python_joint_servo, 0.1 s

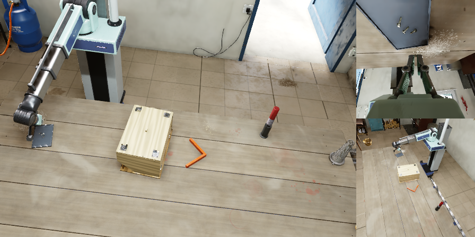R joints 5 75 120 120 -11 -108 -13, 598 -94 60, -56 -14 -82, 15 -99 7, 6. Torso joints 695. Base. Camera 1567 637 1339, -66 -1 -75, -10 99 8
arm.servo_j([0.093, 1.313, 0.120, 0.120, -0.199, -1.890, -0.233])
arm.gripper.move(0.006)
torso.move(0.695)
base.move(0.000, 0.000, 0.000)

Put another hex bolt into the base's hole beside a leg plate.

arm.servo_j([-0.014, 1.378, 0.090, 0.090, -0.255, -1.808, -0.052])
arm.gripper.move(0.000)
